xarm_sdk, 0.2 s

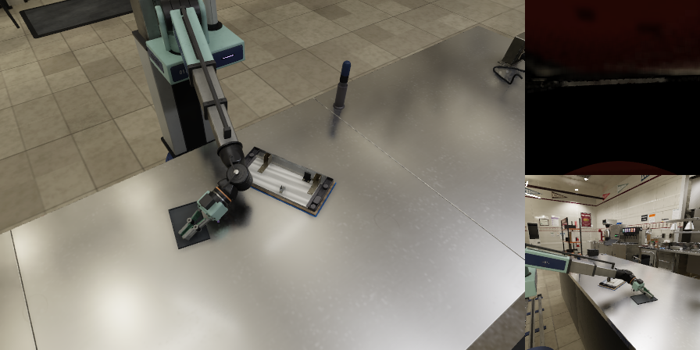R 773 -364 780, 16 -92 -37, 99 17 0, 6. Base. Camera 1359 -471 1647, -56 36 -74, 55 84 -1
arm.set_servo_cartesian([772.7, -363.7, 779.7, -180.0, 68.5, 99.6])
arm.set_gripper_position(54)
base.move(0.0, 0.0, 0.0)

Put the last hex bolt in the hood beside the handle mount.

arm.set_servo_cartesian([773.8, -360.2, 784.7, -179.9, 67.4, 99.7])
arm.set_gripper_position(46)
